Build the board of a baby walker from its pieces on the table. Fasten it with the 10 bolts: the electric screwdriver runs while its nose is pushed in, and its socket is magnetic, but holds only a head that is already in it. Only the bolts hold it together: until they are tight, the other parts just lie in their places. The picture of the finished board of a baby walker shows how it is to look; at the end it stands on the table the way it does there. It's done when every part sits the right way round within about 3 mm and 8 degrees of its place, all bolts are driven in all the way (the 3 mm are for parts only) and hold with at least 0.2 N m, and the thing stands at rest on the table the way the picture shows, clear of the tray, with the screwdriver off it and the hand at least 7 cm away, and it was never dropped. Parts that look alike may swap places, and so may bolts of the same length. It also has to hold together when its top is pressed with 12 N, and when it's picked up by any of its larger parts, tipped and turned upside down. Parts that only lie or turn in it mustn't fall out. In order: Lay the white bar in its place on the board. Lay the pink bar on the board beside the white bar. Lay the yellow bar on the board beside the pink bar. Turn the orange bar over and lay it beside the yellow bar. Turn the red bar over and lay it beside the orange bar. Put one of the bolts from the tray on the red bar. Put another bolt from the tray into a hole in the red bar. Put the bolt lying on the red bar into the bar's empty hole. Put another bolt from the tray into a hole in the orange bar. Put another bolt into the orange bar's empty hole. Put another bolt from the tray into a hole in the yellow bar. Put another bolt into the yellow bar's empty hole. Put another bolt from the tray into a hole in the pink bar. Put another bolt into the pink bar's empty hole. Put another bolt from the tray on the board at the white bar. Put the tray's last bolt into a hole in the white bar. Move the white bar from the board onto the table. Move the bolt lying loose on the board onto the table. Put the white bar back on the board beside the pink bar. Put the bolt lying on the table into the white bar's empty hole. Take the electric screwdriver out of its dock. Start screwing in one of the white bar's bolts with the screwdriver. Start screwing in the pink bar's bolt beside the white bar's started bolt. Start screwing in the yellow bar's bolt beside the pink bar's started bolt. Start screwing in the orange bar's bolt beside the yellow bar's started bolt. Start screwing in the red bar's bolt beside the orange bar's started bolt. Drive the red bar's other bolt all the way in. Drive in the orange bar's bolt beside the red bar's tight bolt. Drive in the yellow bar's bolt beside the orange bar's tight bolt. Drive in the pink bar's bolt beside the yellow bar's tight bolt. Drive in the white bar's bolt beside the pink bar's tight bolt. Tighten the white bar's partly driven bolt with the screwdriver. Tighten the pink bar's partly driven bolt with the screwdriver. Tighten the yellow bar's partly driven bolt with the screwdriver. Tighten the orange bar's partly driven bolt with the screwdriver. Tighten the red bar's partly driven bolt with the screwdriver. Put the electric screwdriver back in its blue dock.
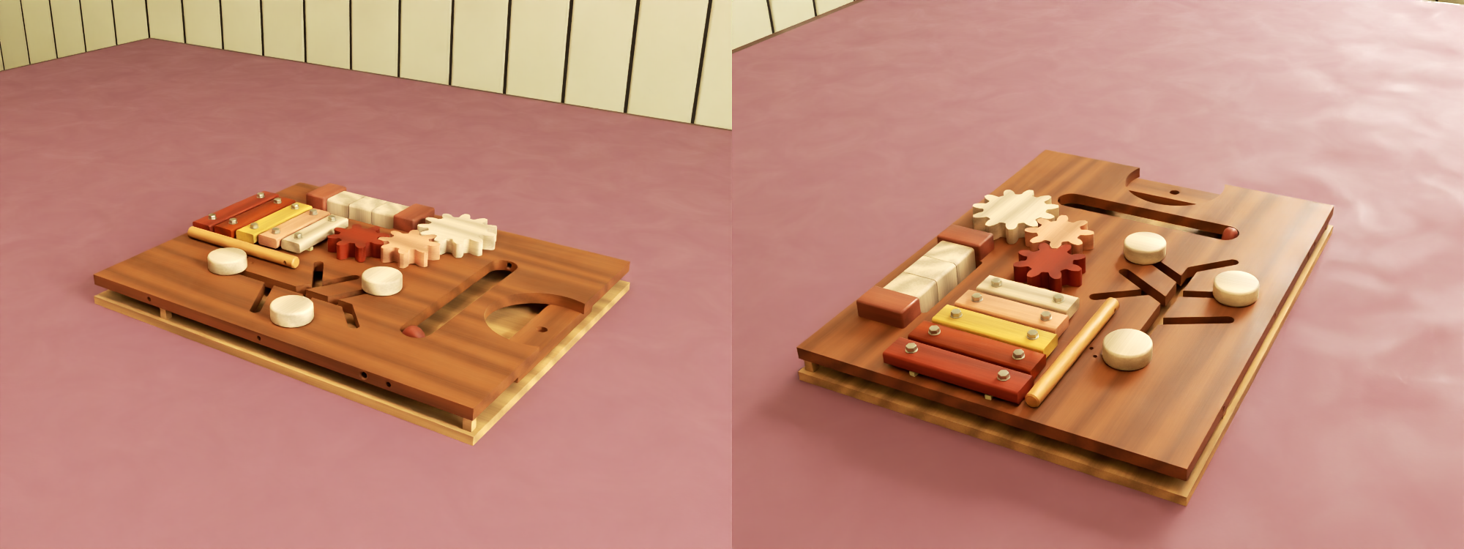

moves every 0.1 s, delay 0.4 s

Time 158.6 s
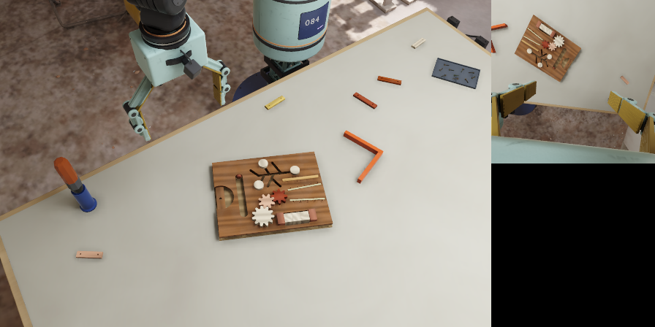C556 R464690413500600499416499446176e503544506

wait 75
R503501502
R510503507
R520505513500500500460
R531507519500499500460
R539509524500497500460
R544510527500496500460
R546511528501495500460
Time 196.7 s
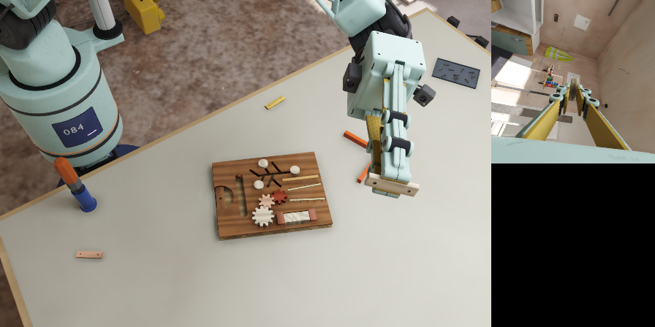C556 R547614330484480403515403518017e471559441

hold
hold
hold
hold
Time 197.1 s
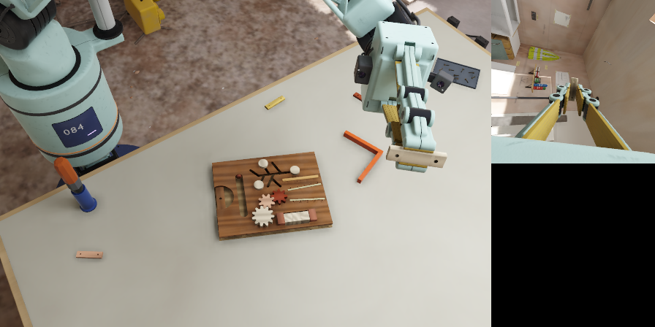C556 R550603331484468407506405531017e472560440

hold
hold
hold
hold
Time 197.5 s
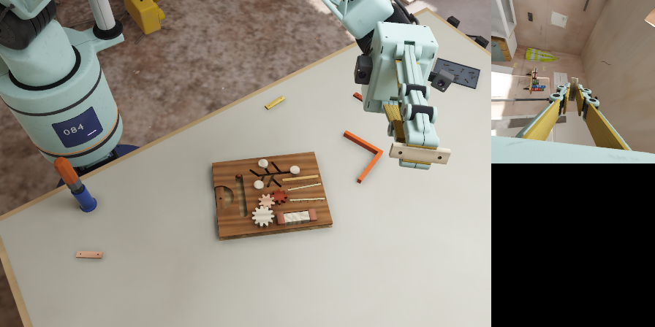C556 R550602331485467407505406533017e472560440

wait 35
R500502502
R499509506
R498519512501500499500
R497531517502500497500
R497539521505500495500
R496543524509500492500
R494542525513499489500
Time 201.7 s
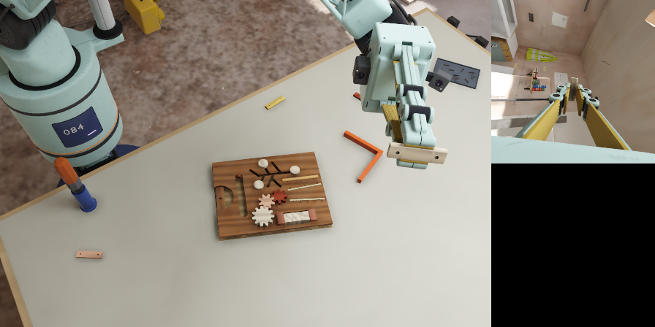C556 R550605333486467407505406533017e472560441

R494539524516499488500
R495537522517500487500
R496537522517501486500
R497537521517501486500
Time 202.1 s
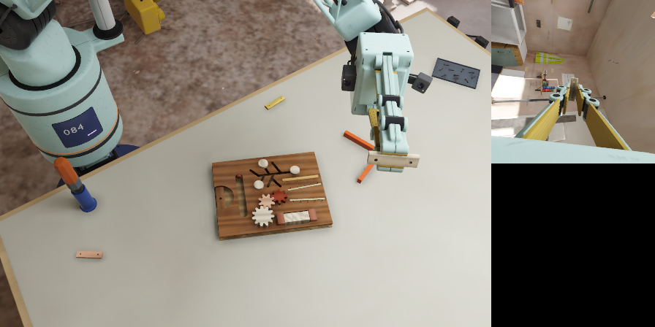C556 R549619340486473405499404528017e476563445

R497536521517501487500
R496536522517501487500
R496536522517502487500
R496537522517503487500
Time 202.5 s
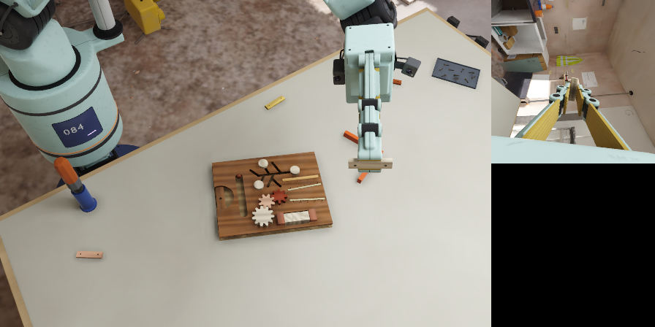C556 R547637351484497401478403506017e474559452

R496537521517503487500
R496535521517503487500
R496534521517504487500
R496535520517505488500
